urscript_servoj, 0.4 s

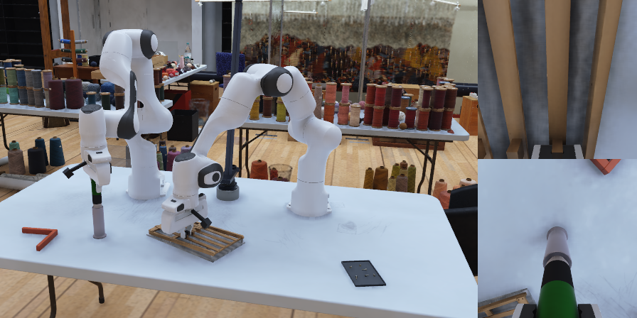R joints 25 -7 -25 150 -6 37 -130, 490 -358 191, 0 0 -100, -71 -71 0, 32. L joints 45 33 -1 121 2 27 -73, 476 -37 43, 0 -1 -100, 91 -42 0, 7. Camera 1976 465 808, -93 -20 -30, -21 98 2
servoj([0.4426, -0.1264, -0.4447, 2.6178, -0.0995, 0.6421, -2.2752]) # right
rq_move(152) # right
servoj([0.7885, 0.5684, -0.0243, 2.1053, 0.0354, 0.4666, -1.2748]) # left
rq_move(234) # left

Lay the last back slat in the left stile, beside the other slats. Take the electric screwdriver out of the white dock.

servoj([0.4430, -0.1264, -0.4452, 2.6187, -0.0973, 0.6395, -2.2771]) # right
rq_move(254) # right
servoj([0.7898, 0.5768, -0.0235, 2.0945, 0.0336, 0.4726, -1.2731]) # left
rq_move(254) # left
